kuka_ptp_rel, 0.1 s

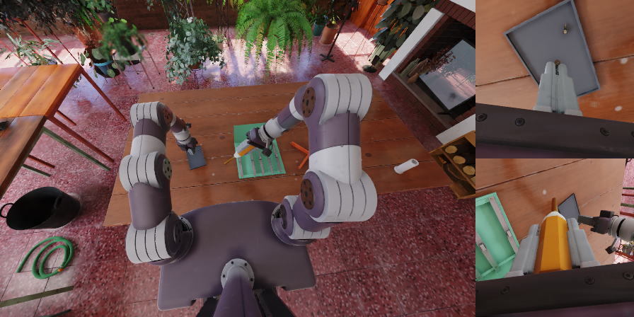R joints 6 4 43 103 57 50 -52, 380 -75 1008, 1 64 -76, 0 76 64, 33. L joints 2 60 11 78 6 29 151, 530 196 813, 1 -5 -100, -37 -93 4, 2. Torso joints 736. Base. Camera 10 -8 1595, 49 -6 -87, -12 -99 0

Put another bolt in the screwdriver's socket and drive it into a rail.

R: PTP_REL {A1 -0.02, A2 0.05, A3 -0.01, A4 -0.05, A5 -0.01, A6 0.00, A7 0.03}
R: GRIP(0.0)
L: PTP_REL {A1 0.68, A2 -2.91, A3 3.34, A4 2.51, A5 10.00, A6 -1.09, A7 -17.57}
L: GRIP(0.0)
